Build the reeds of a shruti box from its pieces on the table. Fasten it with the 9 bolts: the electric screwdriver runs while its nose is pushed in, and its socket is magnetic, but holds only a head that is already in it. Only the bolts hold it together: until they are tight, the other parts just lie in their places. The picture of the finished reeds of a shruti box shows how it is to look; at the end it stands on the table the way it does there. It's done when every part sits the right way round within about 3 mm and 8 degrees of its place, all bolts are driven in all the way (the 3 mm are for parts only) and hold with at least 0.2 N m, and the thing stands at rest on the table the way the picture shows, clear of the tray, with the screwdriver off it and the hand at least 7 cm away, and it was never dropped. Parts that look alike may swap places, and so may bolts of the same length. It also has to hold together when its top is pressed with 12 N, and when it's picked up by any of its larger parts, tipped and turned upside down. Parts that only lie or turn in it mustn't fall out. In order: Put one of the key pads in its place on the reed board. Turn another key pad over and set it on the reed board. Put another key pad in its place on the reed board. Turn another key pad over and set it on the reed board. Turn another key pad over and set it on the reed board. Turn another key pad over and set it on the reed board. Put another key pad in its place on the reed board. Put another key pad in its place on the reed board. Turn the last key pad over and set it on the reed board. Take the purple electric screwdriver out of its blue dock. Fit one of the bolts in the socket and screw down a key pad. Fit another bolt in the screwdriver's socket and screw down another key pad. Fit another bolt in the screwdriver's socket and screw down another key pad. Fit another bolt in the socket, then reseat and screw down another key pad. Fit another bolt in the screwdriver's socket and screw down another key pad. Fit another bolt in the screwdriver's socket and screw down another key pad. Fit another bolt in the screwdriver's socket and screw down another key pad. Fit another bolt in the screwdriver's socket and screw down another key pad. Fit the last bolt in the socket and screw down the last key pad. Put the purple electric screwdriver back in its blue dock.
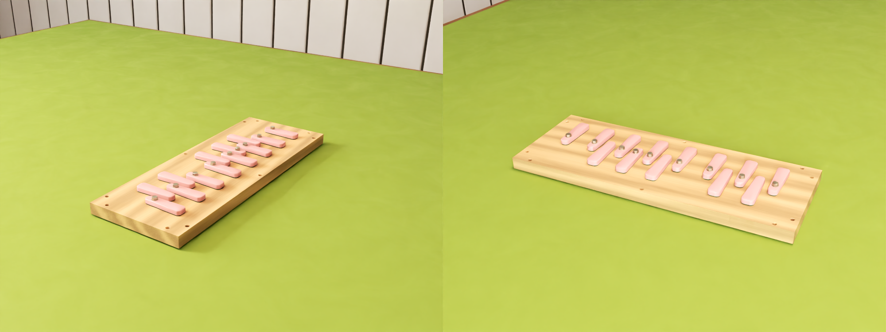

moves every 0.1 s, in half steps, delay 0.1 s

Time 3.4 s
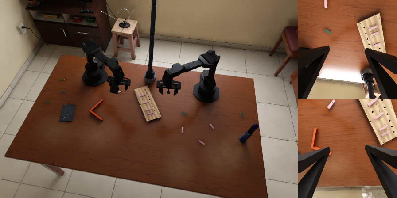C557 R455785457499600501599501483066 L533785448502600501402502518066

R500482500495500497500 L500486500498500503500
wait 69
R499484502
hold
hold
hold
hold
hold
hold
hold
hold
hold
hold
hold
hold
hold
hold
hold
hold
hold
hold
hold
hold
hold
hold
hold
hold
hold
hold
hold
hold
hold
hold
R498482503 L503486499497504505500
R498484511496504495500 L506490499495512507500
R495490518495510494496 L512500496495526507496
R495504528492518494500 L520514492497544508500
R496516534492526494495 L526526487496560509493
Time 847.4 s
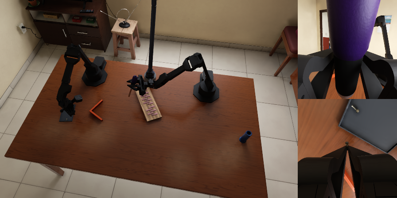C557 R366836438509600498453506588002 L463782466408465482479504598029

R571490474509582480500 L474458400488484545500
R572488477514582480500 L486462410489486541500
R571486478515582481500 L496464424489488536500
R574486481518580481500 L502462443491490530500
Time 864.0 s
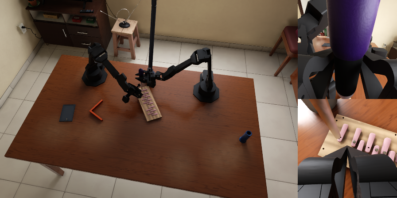C557 R487838489543583537570496429000 L477795496400496500500505600029

L501478506
hold
hold
hold
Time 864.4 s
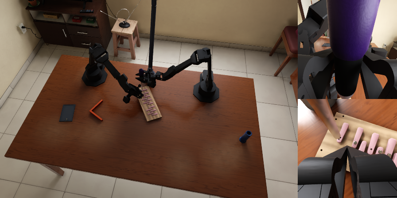C557 R487840490542583537570496429000 L477795496400496500500505600029

R508492503
hold
hold
R508492503
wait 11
R508494503 L501478506
R508496503 L503482507
R508502503 L505486506
R509506504 L507490507
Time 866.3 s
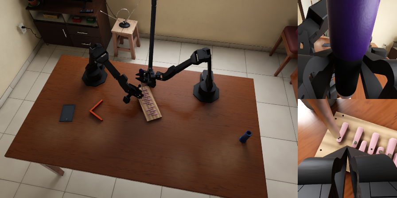C557 R487841490542583537570496429000 L478796497400496500500505600029

R509508504 L507490507
R509508504 L505490506
hold
L501482506
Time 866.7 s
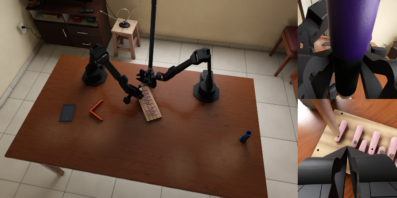C557 R488842489543583537570496429000 L479798497400496500500505600029

hold
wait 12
L500478507
hold
L502478508
